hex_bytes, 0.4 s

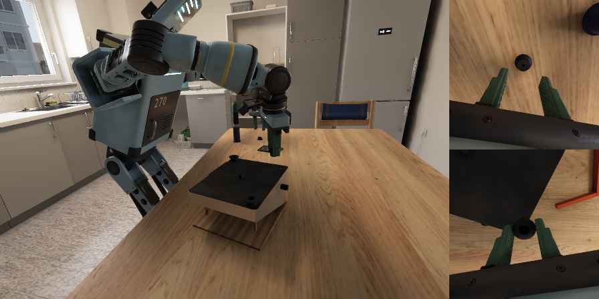R 134 239 642, 4 99 15, -13 -14 98, 33. L 186 347 1310, 0 100 0, -76 1 66, 46. Base. Camera 419, -2 34 94, 100 7 0

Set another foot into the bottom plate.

8217108E596F8A77A0BD4800800800800800800942800800800
